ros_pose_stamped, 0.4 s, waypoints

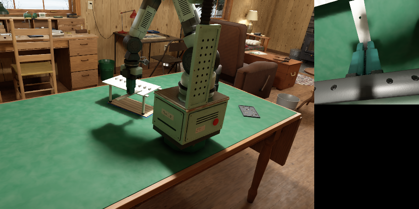R 260 140 941, -1 1 -100, -96 -29 0, 7. Camera -661 738 1392, 69 -58 -42, -61 -79 8
pose: {position: {x: 0.2599, y: 0.1400, z: 0.9412}, orientation: {x: -0.804, y: 0.595, z: 0.004, w: 0.000}}
gripper: {position: 0.0068}

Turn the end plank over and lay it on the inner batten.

pose: {position: {x: 0.2889, y: 0.0019, z: 0.9619}, orientation: {x: -0.814, y: 0.581, z: 0.004, w: -0.001}}
gripper: {position: 0.0003}
